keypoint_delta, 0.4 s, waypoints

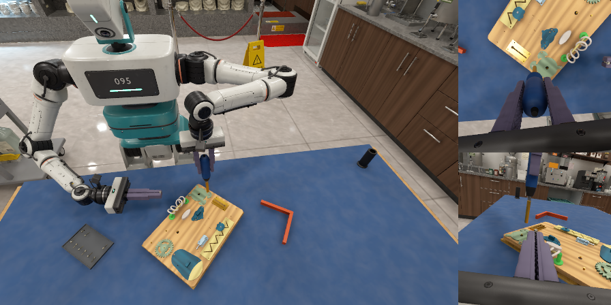R -250 681 409, 99 8 8, 8 0 -100, 2. L -69 568 446, 1 100 0, -97 0 -23, 33. Base. Camera 768, 2 73 68, 100 -2 0

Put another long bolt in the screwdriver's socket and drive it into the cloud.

R500500500500501495499501504 L428463488509500505490500498 B500500500
